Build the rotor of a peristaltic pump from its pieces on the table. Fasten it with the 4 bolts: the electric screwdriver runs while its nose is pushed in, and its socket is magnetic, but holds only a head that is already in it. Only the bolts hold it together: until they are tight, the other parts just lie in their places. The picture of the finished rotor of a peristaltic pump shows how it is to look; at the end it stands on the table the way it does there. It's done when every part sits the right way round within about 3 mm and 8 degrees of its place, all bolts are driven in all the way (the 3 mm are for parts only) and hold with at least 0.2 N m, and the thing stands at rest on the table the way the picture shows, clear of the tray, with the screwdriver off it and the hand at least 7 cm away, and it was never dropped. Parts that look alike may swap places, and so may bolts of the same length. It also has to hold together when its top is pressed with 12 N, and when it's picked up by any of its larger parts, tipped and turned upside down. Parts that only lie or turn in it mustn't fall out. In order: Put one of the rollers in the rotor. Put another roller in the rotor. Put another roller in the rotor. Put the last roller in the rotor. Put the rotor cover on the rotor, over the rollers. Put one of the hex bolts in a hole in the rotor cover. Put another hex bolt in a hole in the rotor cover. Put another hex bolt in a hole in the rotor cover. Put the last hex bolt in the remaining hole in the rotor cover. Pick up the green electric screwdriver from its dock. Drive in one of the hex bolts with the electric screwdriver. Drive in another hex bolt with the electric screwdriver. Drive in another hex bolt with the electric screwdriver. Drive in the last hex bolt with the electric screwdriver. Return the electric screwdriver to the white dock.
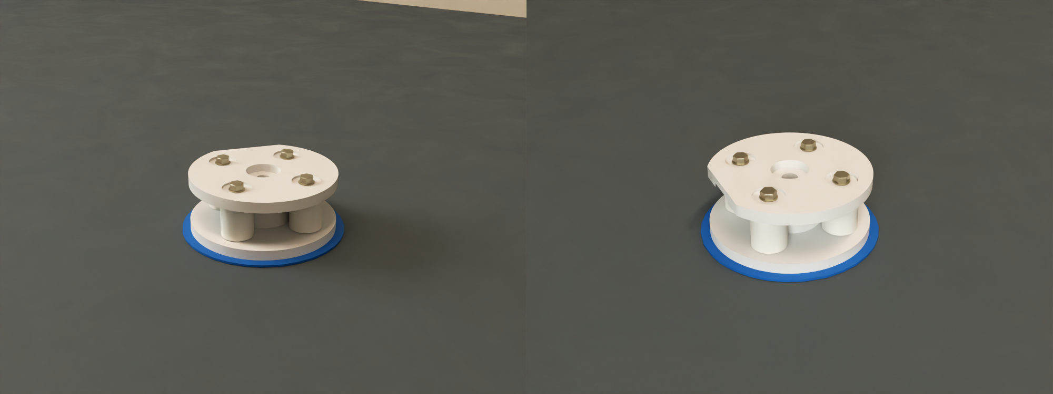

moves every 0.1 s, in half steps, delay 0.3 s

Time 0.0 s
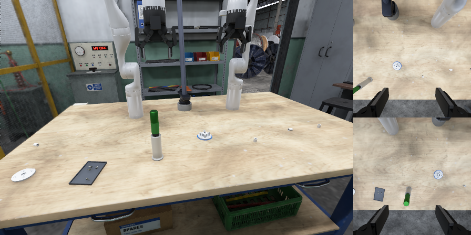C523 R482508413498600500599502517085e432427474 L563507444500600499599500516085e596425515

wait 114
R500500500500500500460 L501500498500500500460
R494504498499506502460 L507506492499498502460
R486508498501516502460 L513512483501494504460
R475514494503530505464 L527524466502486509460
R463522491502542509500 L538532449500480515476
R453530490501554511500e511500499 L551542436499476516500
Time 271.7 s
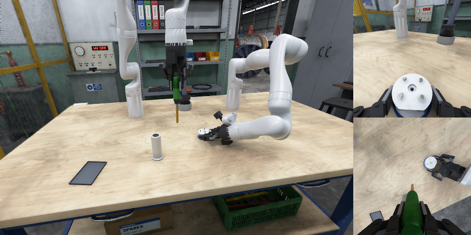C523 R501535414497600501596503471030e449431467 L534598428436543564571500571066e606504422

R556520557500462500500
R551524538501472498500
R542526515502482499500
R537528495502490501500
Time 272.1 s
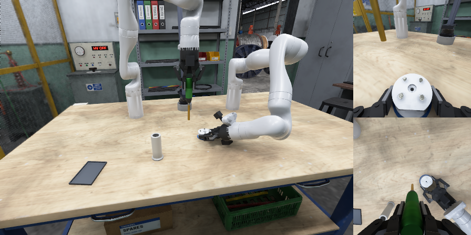C523 R515540429497600500600503505030e452431468 L534598428436543564571500571066e606504422

R529526480500496500500
R525524478
R520518481
R512512487
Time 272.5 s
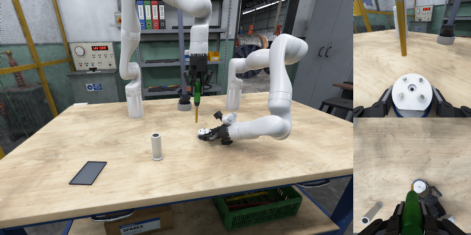C523 R523546431497600500599503517030e459433464 L534598428436543564571500571066e606504422

R506506494
R503500497
hold
hold
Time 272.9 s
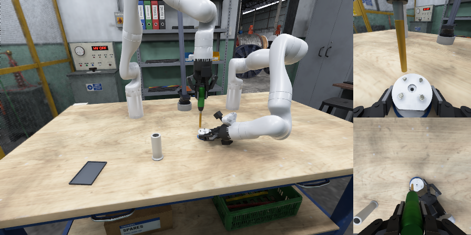C523 R527550427498600500599502517030e463437459 L534598428436543564571500571066e606504422

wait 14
R500502500
R500506500
R500510500
R502512501
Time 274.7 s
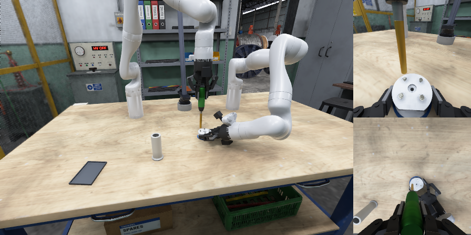C523 R527550427498600500599502517030e463437459 L534598428436543564571500571066e606504422

R502510501
R500506500
R500502500
hold
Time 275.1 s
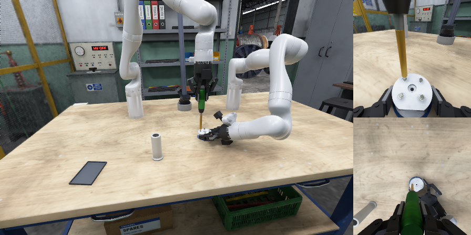C523 R527552427498600500599502517030e464437459 L534598428436543564571500571066e606504422

hold
hold
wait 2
R500504500
R500510500
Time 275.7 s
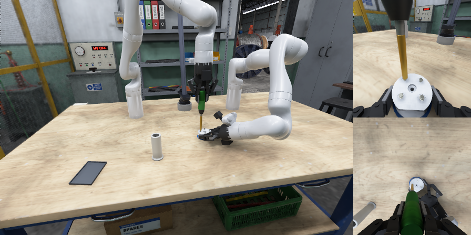C523 R527553427498600500599502517030e465437458 L534598428436543564571500571066e606504422

R500514500
R500516500
hold
R498514501
hold
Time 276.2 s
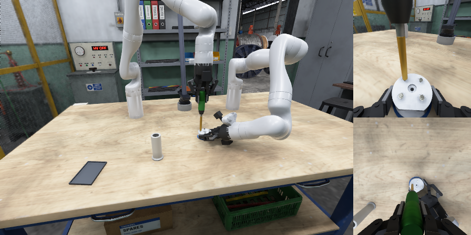C523 R527554427498600500599502517030e465438458 L534598428436543564571500571066e606504422

hold
R501514504
hold
hold
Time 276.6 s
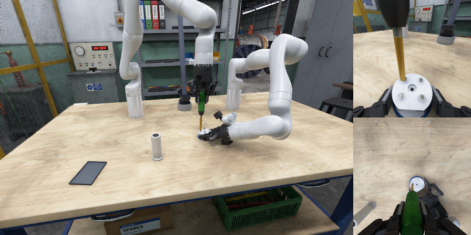C523 R527554427497600499599503517030e465438458 L534598428436543564571500571066e606504422

hold
R499514504
hold
R498512501
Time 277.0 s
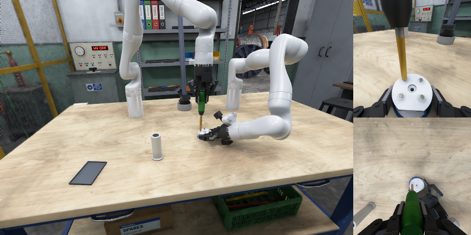C523 R527554427498600500599502517030e465438458 L534598428436543564571500571066e606504422

R498512499
R498512499
hold
R499514502
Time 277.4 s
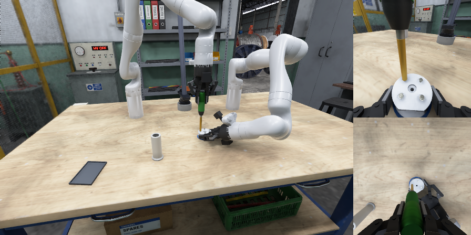C523 R527555427498600499599502517030e465438458 L534598428436543564571500571066e606504422

hold
hold
hold
hold
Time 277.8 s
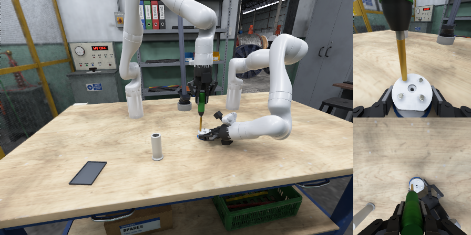C523 R527555427498600500599502517030e465438458 L534598428436543564571500571066e606504422

hold
Re481512459
R498512499 L500500500500500500494
hold
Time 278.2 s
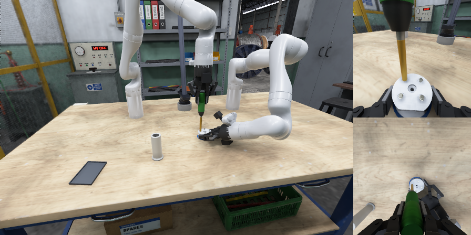C523 R527555427498600500599502517030e465438458 L534598428436543564571500571066e606504422

hold
R499512502
hold
L500502500
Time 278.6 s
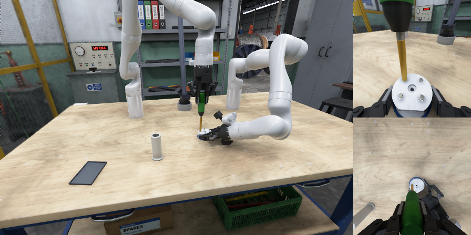C523 R527555427498600500599502517030e462439453 L534598428436543564571500571065e606504422

L500504500
hold
hold
hold
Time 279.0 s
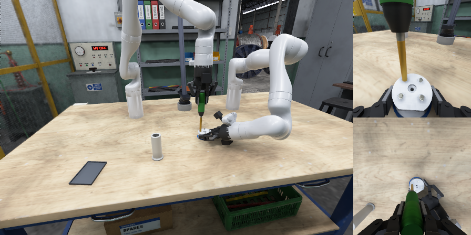C523 R527556427498600500599502517030e463439453 L534598428436543564571500571065e606504422

hold
hold
hold
R498512499
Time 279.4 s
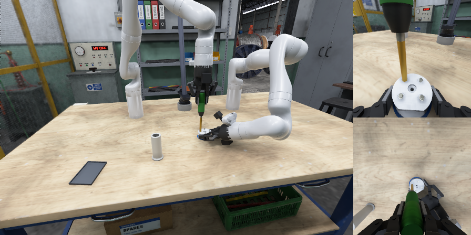C523 R527556427498600500599502517030e463439453 L534598428436543564571500571065e606504422

R498514499
hold
R499514502
hold
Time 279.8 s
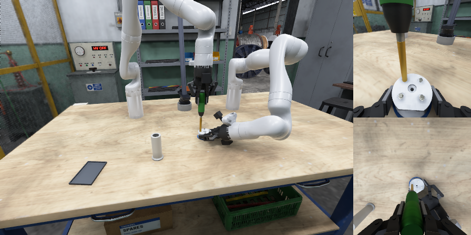C523 R527556427498600500599502517030e463439453 L534598428436543564571500571065e606504422

hold
R498516499
hold
hold
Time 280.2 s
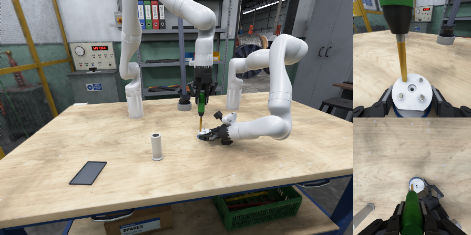C523 R527556427498600500599502517030e463439453 L534598428436543564571500571065e606504422

hold
hold
hold
hold
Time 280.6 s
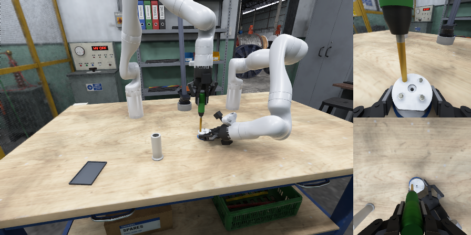C523 R527556427498600500599502517030e463439452 L534598428436543564571500571065e606504422

hold
hold
hold
hold
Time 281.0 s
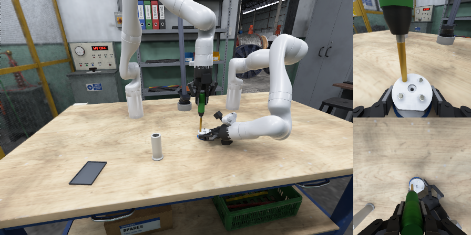C523 R527556427498600500599502517030e463439452 L534598428436543564571501571065e606504422

R499514502
hold
hold
hold
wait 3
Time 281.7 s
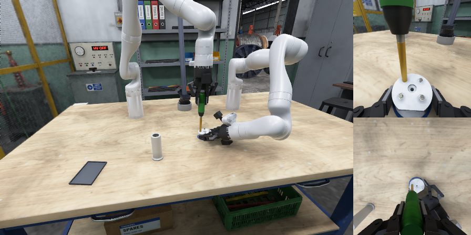C523 R527556427498600500599502517030e463439453 L534598428436543564571501571065e606504422

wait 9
R498512499
R498508499
R498500499
R499490502
R502484501
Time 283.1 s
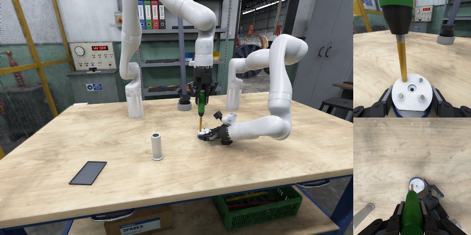C523 R527556427498600500599502517030e463439453 L534598428436543564571501571065e606504422

R508478500
R521476498
R534488500
R542498498
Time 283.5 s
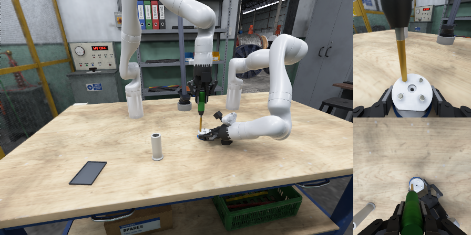C523 R527554427498600500599502517030e462439453 L534598428436543564571501571065e606504422

R541502496
R530504499
R515504498
R506504500
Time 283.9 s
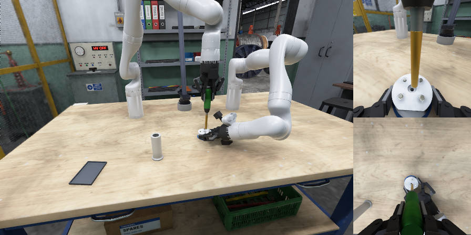C523 R535552427498600500599502517030e466441452 L534598428436543564571501571065e606504422

hold
hold
hold
hold
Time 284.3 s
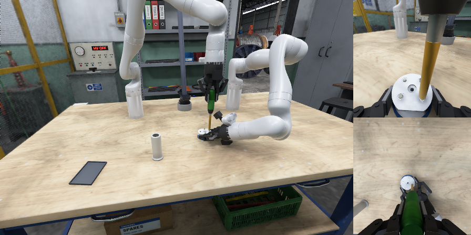C523 R538553426498600500599502517030e469443451 L534598428436543564571501571065e606504422

hold
R500502500
R500508500
R500512500
R500512500
R500516500
hold
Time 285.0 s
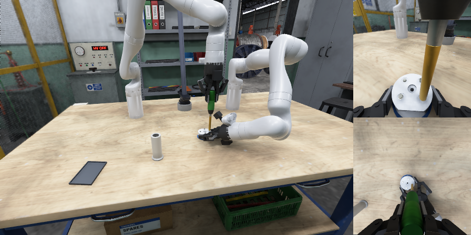C523 R538553426498600500599502517030e469443450 L534598428436543564571501571065e606504422

R498512501
R498514501
R499514504
R501514504
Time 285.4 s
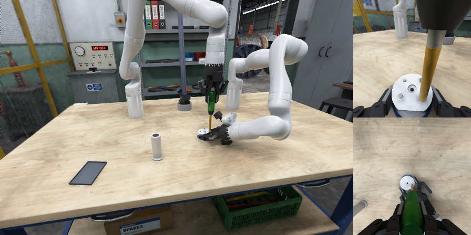C523 R538554426498600499599502517030e470443450 L534599428436543564571501571065e606504422

hold
hold
hold
hold
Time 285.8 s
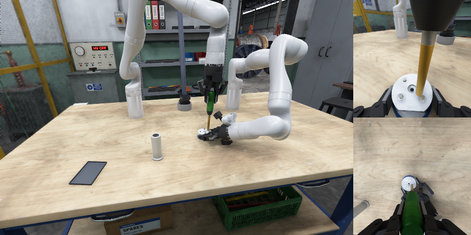C523 R538554427496600501598504517030e471444450 L534599428436543564571501571065e606504422

hold
R500514500
R498514499
R498514501
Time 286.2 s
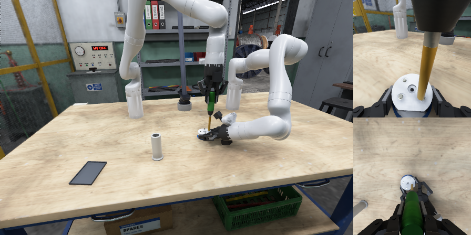C523 R538554426497600500599503517030e470444450 L534599429436543564571501571065e606504422

hold
R498514499
hold
hold
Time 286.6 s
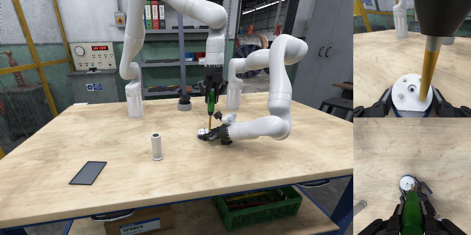C523 R538555426498600500599502517030e470443450 L534599429436543564571501571065e606504422

hold
hold
hold
hold
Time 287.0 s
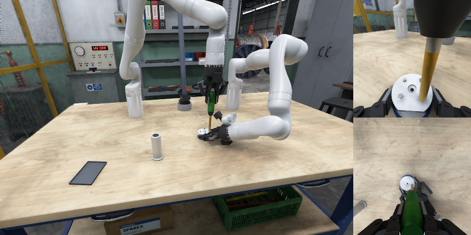C523 R538555426498600500599502517030e470444450 L534599429436543564571501571065e606504422

R498514501
hold
hold
R500514500
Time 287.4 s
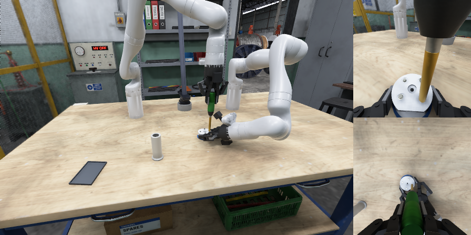C523 R538555426498600500599502517030e470444450 L534599429436543564571501571065e606504422

hold
hold
R498514501
hold
